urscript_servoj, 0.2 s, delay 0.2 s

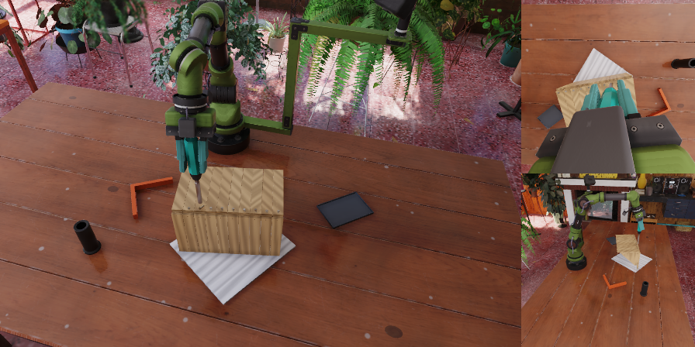R joints -10 17 2 72 -25 84 -25, 490 100 335, 33 8 -94, 21 -98 -1, 32. Camera 1028 377 887, -70 -17 -70, -25 97 2
servoj([-0.1674, 0.2932, 0.0419, 1.2541, -0.4392, 1.4746, -0.4301])
rq_move(168)

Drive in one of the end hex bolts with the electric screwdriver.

servoj([-0.1585, 0.2745, 0.0419, 1.3207, -0.4164, 1.4235, -0.4196])
rq_move(255)
